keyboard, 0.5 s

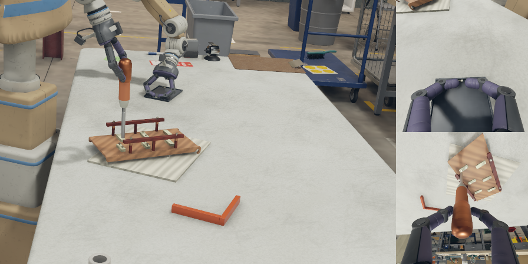R -149 493 1653, 44 90 -5, 14 -2 99, 29, tips 0 -23 145, 0 22 145. L -82 734 2202, -24 67 -70, -95 0 32, 9, tips 0 13 129, 0 -13 130. Base. Camera 739, 3 36 93, 100 -9 0

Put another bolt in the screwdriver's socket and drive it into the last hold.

R> x15 L> x9 thumb 0 -10 -6 index 0 14 -7
